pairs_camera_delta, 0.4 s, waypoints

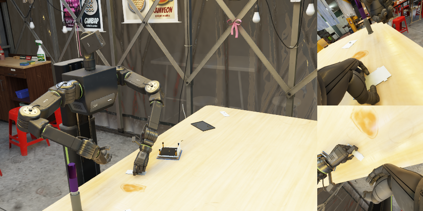R -239 223 1619, 29 -31 91, 4 95 31, 22, tips 12 22 104, 20 56 105, 5 57 105, -8 34 56, -18 33 50. L -113 338 1682, -20 91 37, 23 -32 92, 18, tips 14 -18 90, 14 -61 91, 5 -37 58, -8 -34 51, -18 -34 47. Base. Camera 837, -5 -95 -31

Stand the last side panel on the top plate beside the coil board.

R: position x=+49 y=+14 z=-11 grip=-1 thumb thumb_x=+0 thumb_y=+1 thumb_z=+0 index index_x=+0 index_y=+0 index_z=+0 middle middle_x=+0 middle_y=-1 middle_z=+0 ring ring_x=+0 ring_y=+0 ring_z=+0 little little_x=+0 little_y=+0 little_z=+0 | L: position x=+10 y=-39 z=-21 rotation rx=+0.0 ry=-0.5 rz=-0.2 grip=-3 thumb thumb_x=+0 thumb_y=-3 thumb_z=+0 index index_x=+0 index_y=+1 index_z=+0 middle middle_x=+0 middle_y=+0 middle_z=+0 ring ring_x=+0 ring_y=+0 ring_z=+0 little little_x=+0 little_y=+0 little_z=+0 | base forward=+0 left=+0 turn_left=+0.0
